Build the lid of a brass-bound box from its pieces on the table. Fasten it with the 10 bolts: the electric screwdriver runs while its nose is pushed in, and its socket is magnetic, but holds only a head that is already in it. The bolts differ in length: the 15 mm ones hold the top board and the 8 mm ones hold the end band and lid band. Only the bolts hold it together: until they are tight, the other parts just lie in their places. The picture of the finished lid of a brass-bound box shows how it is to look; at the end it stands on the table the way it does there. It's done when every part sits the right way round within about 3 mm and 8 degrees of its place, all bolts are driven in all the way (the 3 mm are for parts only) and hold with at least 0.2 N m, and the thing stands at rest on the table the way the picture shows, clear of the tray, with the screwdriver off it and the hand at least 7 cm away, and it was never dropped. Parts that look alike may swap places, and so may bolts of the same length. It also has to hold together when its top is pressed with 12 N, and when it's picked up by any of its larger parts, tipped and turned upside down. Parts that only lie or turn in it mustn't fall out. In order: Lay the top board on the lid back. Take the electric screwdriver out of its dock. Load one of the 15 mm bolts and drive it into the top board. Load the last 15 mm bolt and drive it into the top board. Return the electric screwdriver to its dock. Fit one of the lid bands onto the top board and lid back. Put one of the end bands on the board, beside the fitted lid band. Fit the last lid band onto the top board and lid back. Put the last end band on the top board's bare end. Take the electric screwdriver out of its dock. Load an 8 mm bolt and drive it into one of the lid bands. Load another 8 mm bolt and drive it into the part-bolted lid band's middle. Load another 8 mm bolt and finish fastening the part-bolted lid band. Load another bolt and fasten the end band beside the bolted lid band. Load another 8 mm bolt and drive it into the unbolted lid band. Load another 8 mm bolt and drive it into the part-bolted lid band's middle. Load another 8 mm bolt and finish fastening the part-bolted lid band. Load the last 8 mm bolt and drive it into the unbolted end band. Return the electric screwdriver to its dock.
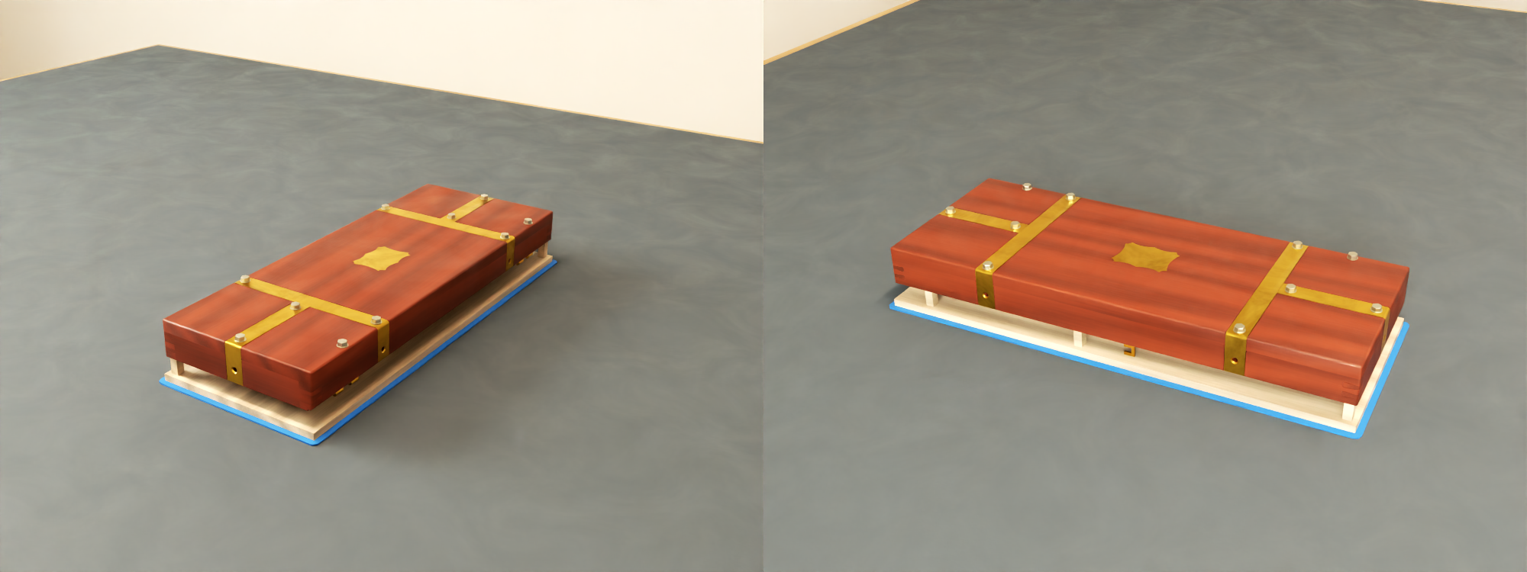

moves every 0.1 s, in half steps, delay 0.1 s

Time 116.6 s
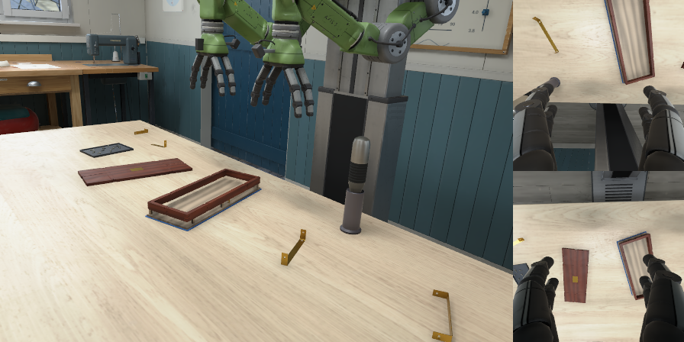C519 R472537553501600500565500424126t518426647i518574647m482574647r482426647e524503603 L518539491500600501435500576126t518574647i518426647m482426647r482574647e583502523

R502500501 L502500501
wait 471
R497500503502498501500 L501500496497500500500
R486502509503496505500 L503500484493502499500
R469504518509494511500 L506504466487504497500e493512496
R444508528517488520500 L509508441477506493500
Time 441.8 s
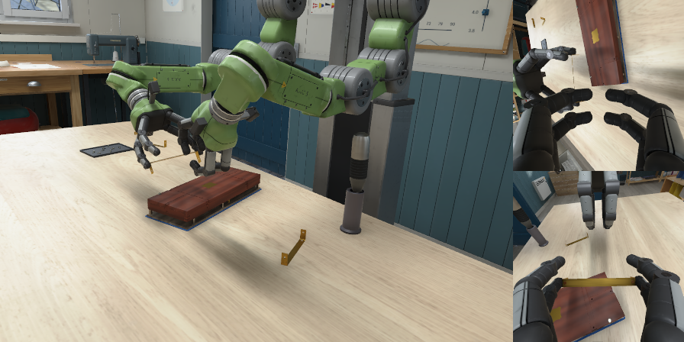C519 R460561469557551436423508437090t518443648i518549648m482564647r482435647e485524557 L477560447462578551553563443015t519516630i518484631m482484631r482516630e551525473

R505504504509514502500i500501500m500490502r500510502 L549494434455502466500
R506506508517524504500i500500501m500489502r500511502 L549494434455502466500e489470501
R509512511523532504500m500488502e541510523 L549494437455502469500e492470506
R511514509526536504500i500499500 L546496444460502473500
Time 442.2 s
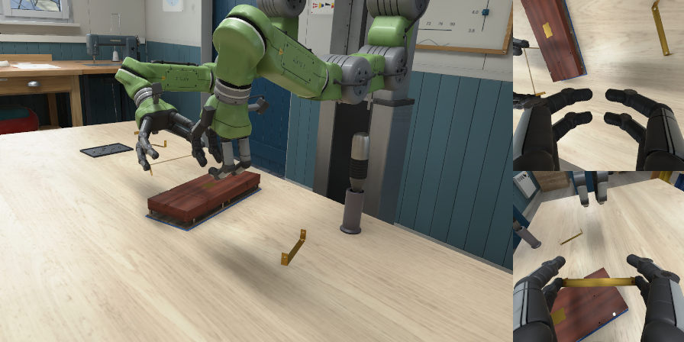C519 R460563470547558434415512449091t518443648i518550648m482564647r482435647e489524560 L488560431483596523563528428015t519516630i518484631m482484631r482516630e549519473

R511518509529538504500 L538504456467502477500
R509514508527540505500 L525500468476502482500
R509516508526540504500 L516500482486500488500
R509514508523540504500
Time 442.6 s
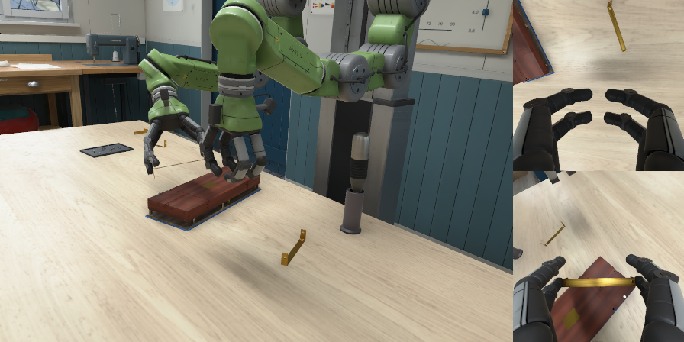C519 R462567472526573437404517479090t518443648i518549648m482564647r482435647e499526565 L495560422498600502565503424015t519516630i518484631m482484631r482516630e548519474

R508514509520542507500
R509514511516544509500e535512517
R511514509513544509500 Le500496500
R509516508513546509500e528514511
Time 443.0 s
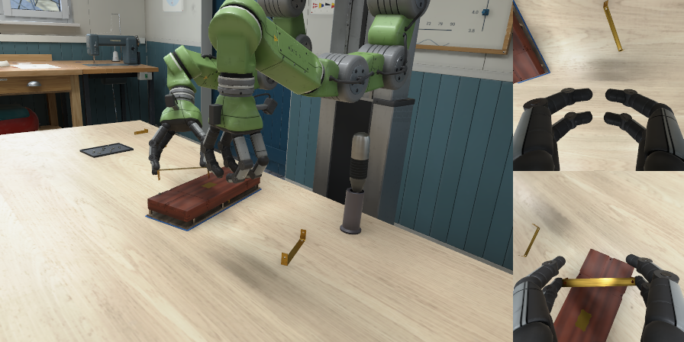C519 R463571473503582443402513513090t518443648i518549648m482564647r482435647e507527569 L496560421499600501565501424015t519516630i518484631m482484631r482516630e548519474

R508516507513544509500
R508520507513540506500
R506518505510534506500 L500496500
R505524504506524505500
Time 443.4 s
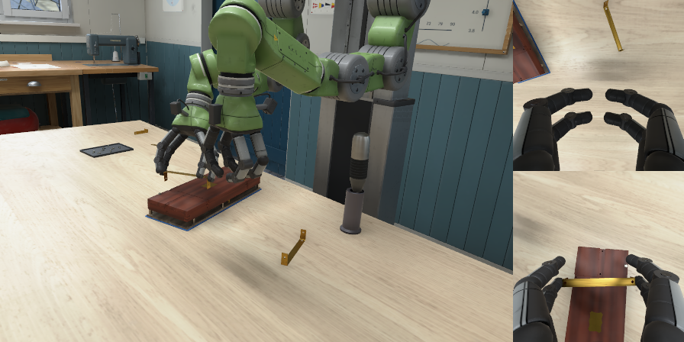C519 R464575475482587454410505544090t518443648i518549648m482564647r482435647e512529570 L496560421499600501565501424015t519516630i518484631m482484631r482516630e548519474

R506522502505514504500
R504516501
R500510503
R500504503
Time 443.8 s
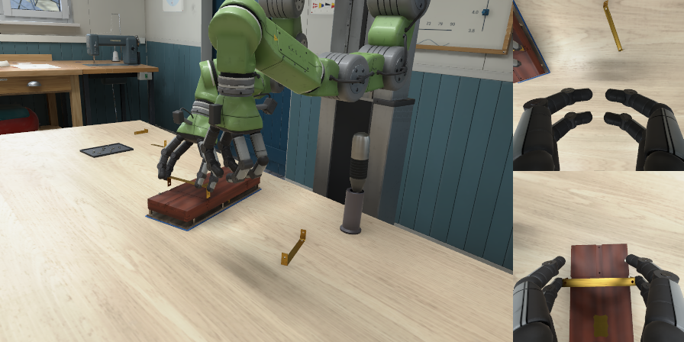C519 R465579475476588458415502552090t518443648i518549648m482564647r482435647e513530570 L496560421499600501565501424015t519516630i518484631m482484631r482516630e548519474

hold
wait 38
R502500501
R500504503
R499506502
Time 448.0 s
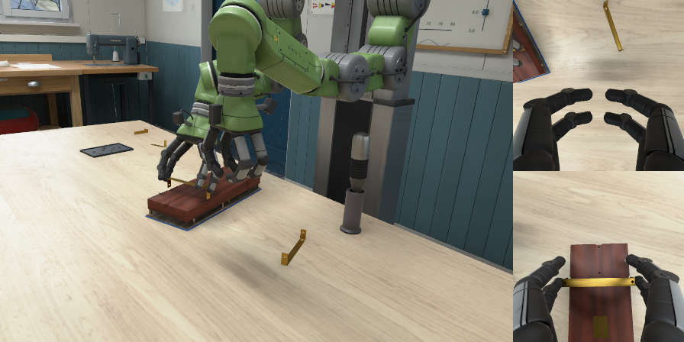C519 R465580475476588458414502552090t518443648i518549648m482564647r482435647e513530570 L496560421499600501565501424015t519516630i518484631m482484631r482516630e548519474

R499504502
hold
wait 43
R502500501
R502504501 L500504503
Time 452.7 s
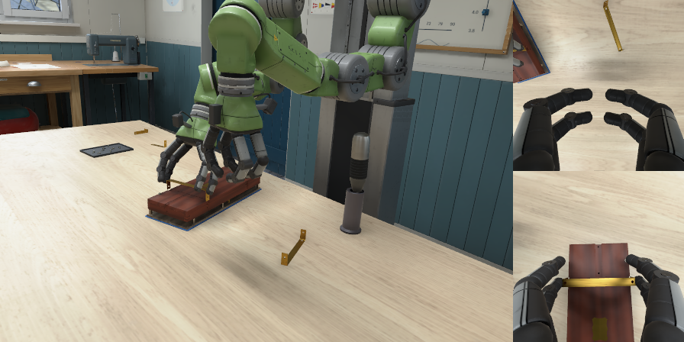C519 R465581475476588458414502552090t518443648i518549648m482564647r482435647e513530570 L496560421499600501565501424015t519516630i518484631m482484631r482516630e548519474

R502508501 L500508503
L502506501
hold
hold
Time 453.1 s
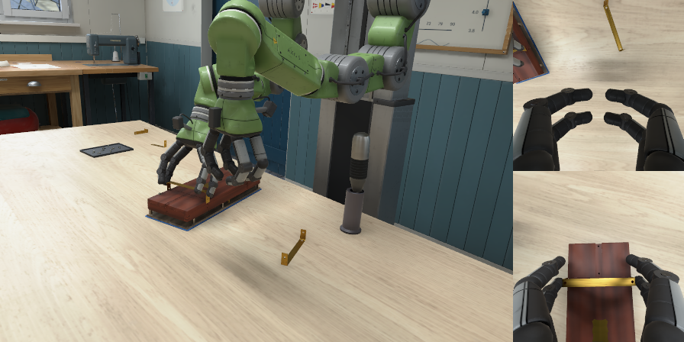C519 R465582475476588458414502552090t518443648i518549648m482564647r482435647e513531570 L496561421499600501565501424015t519516630i518484631m482484631r482516630e548520474

hold
hold
L500498503
hold
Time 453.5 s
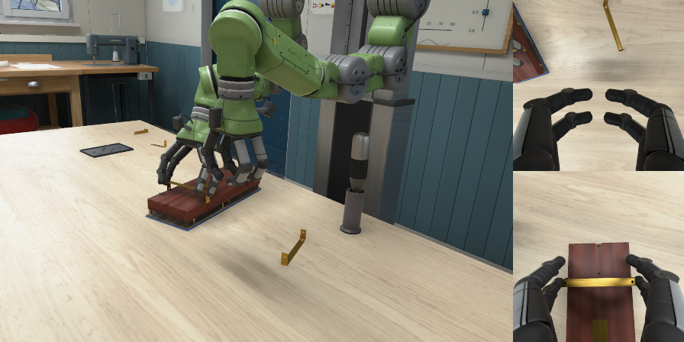C519 R465582475476588458414502552090t518443648i518549648m482564647r482435647e513531570 L496561421499600501565501424015t519516630i518484631m482484631r482516630e548520474

hold
R500498503
hold
R500498503
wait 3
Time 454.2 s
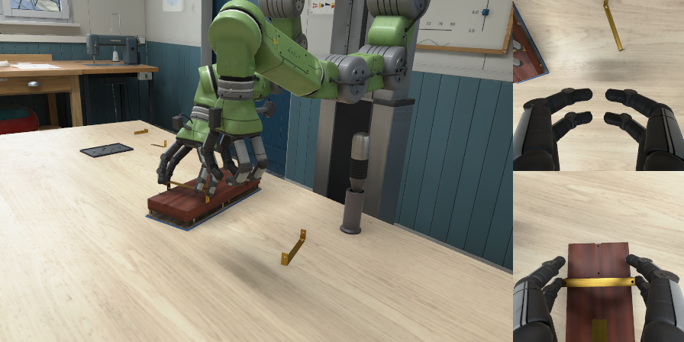C519 R465582475476588458414502552090t518443648i518549648m482564647r482435647e513531570 L496561421499600501565501424015t519516630i518484631m482484631r482516630e548520474

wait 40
R500502503
R500504503
R502504501
R503504500
R502504501
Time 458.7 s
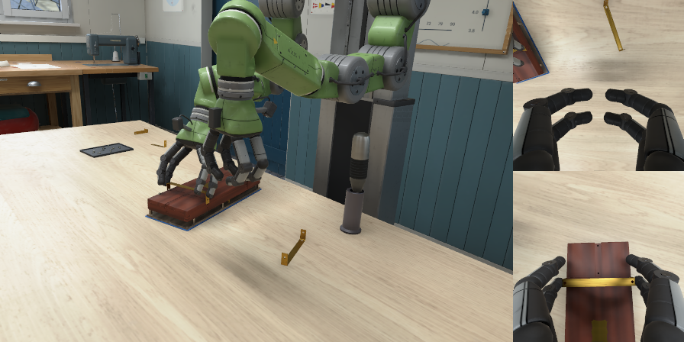C519 R465583475476588458414502552090t518443648i518549648m482564647r482435647e513531570 L496561421499600501565501424015t519516630i518484631m482484631r482516630e548520474

R500504503
R500506503
R500506503
R500506503
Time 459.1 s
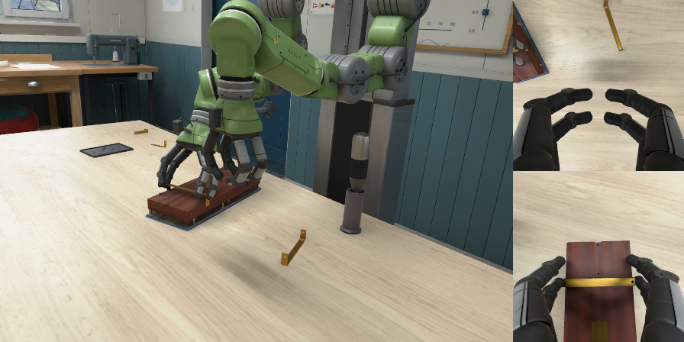C519 R465584475476588458414502552090t518443648i518549648m482564647r482435647e513531570 L496561421499600501565501424015t519516630i518484631m482484631r482516630e548520474

R502508501
R502508501r500512502
R502510501502500501500
R500508503
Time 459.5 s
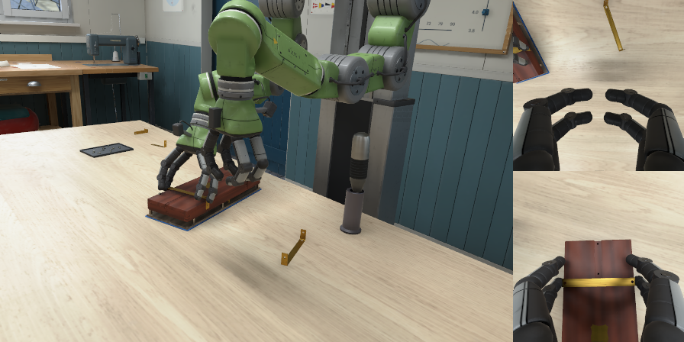C519 R465586475476588458414502552090t518443648i518549648m482564647r482435647e513532570 L496561421499600501565501424015t519516630i518484631m482484631r482516630e548520474

R500504503
R500502503
hold
Rt500498500i500503500m500491502r500509502
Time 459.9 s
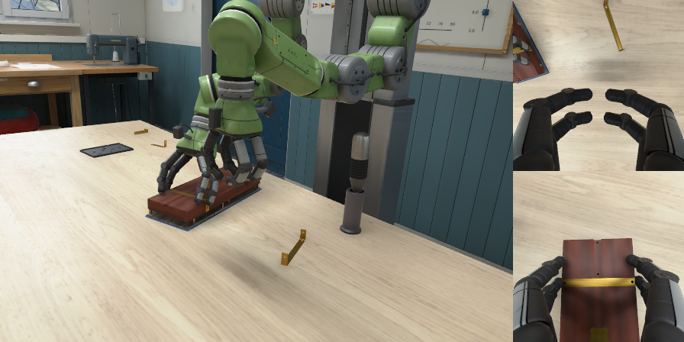C519 R465588475476588459414501552090t518443648i518549648m482564647r482435647e513532570 L496561421499600501565501424015t519516630i518484631m482484631r482516630e548520474

Rt500492500i500513500m500499501r500501501
Rt500487499i500521499m500506500r500495500
Rt500488499i500521499m500508500r500493500
R500498500t500492499i500513498m500507499r500494500
Ri500505499r500497500
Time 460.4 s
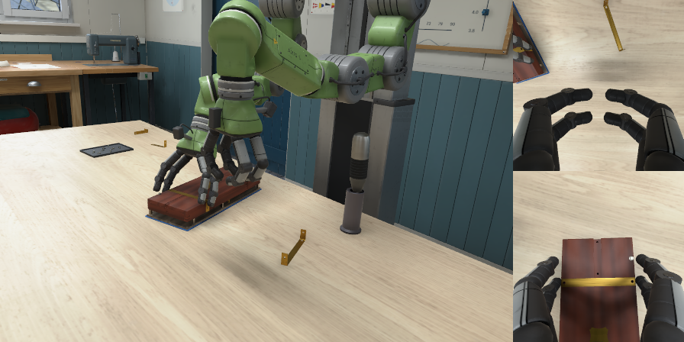C519 R465588475476588459414501552120t518431647i518567648m482569647r482430647e513532570 L496561421499600501565501424015t519516630i518484631m482484631r482516630e548520474

hold
Rr500501500
hold
Rm500499500
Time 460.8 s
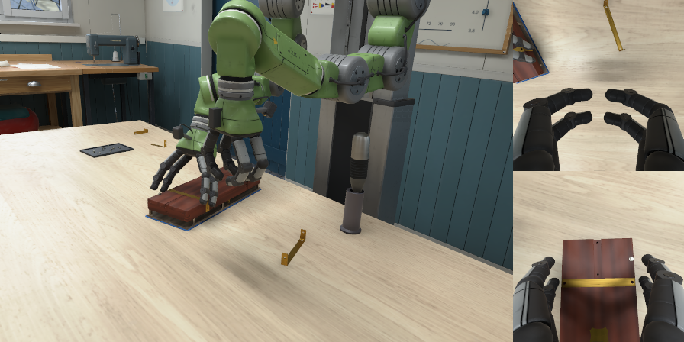C519 R464588475476588459414501552126t518428647i518572647m482571647r482428647e513532570 L496561421499600501565501424015t519516630i518484631m482484631r482516630e548520474

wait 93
R500496503
R502490501
R497478503
R492466506500496503500
R475462513502486507500t500505500i500495500m500494500r500505500
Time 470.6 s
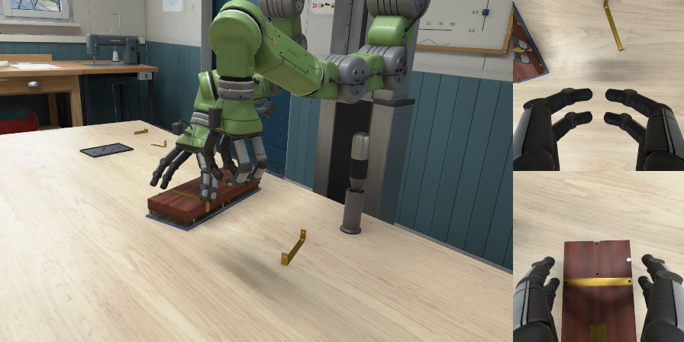C519 R464585475476588459414501551126t518428647i518572647m482571647r482428647e513532570 L496561421499600501565501424015t519516630i518484631m482484631r482516630e548520474

R453464523505476512500t500511500i500489500m500489500r500511500
R434470533508466518500t500511500i500489500m500488500r500511500
R419476541509458521500t500509500i500490500m500489500r500511500
R411482550509454523500t500506500i500490500m500489500r500511500
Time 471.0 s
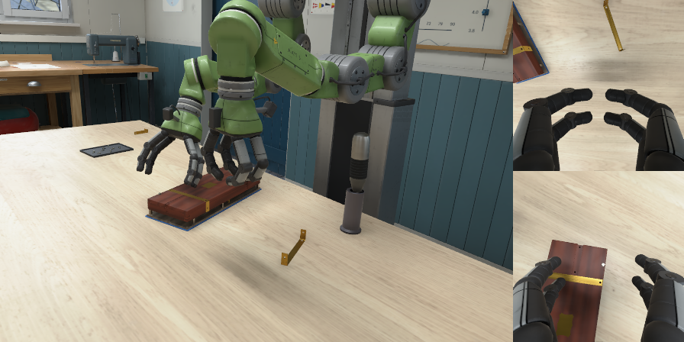C519 R453578480475587457406489532106t518439647i518561647m482560647r482439647e511530571 L496561421499600501565501424015t519516630i518484631m482484631r482516630e548520474

R412488559509454526500t500505500i500489500m500488500r500511500
R418492567510454528500t500505500i500490500m500488500r500511500
R426492571510454528500t500507499i500489498m500488494r500511496
R431492573510454528500t500508499i500489493m500488489r500511492
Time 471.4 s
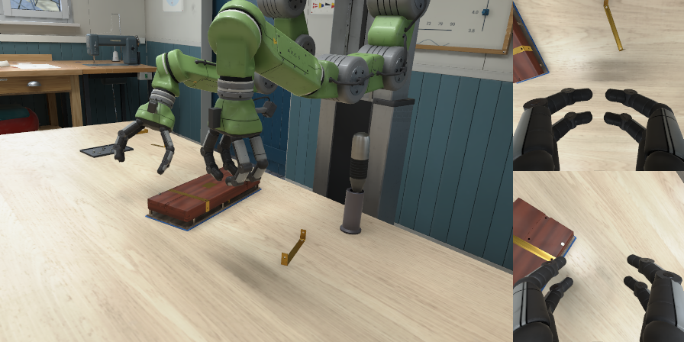C519 R434575493475585454405470497088t518446647i518549647m482546647r482452647e507531573 L496561421499600501565501424015t519516630i518484631m482484631r482516630e548520474

R433494577512454529500t500509500i500488489m500488485r500512487
R435496581512454529500t500509497i500488486m500489489r500512487
R439496585512454529500t500509493i500489490m500489494r500511491
R447498589512454529500t500509490i500490494m500490498r500510496
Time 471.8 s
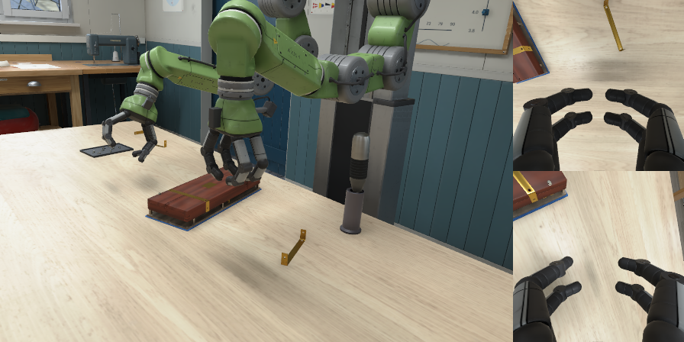C519 R419574510473584452420453463060t518457645i518533634m482530632r482468633e503532576 L496561421499600501565501424015t519516630i518484631m482484631r482516630e548520474

R451500590512456529500t500511487i500490498m500489499r500510499
R457500592512456529500t500511491i500494500m500495500r500505500
R464498596512456529500t500509495i500495500m500495500r500505500
R470498599514456530500t500506498i500495500r500504500
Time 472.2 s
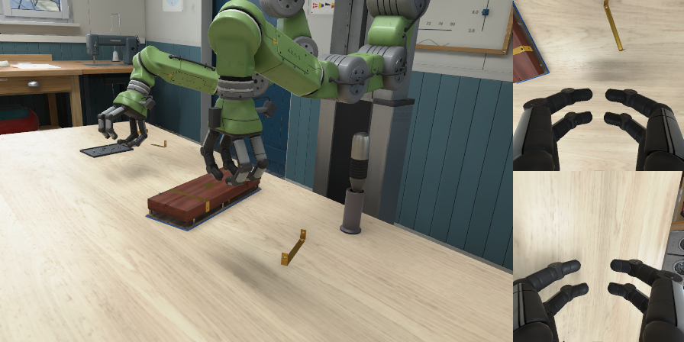C519 R409574530472582450449443436036t518471632i518523631m482520631r482478631e501534580 L495561421499600501565501424015t519516630i518484631m482484631r482516630e548520474

R479500598514456530500t500505500r500504500
R486500599514456530500t500506500
R493500600514456530500t500503499i500498499m500498499r500502499
R499500602514458530500t500504498i500495498m500495498r500505498
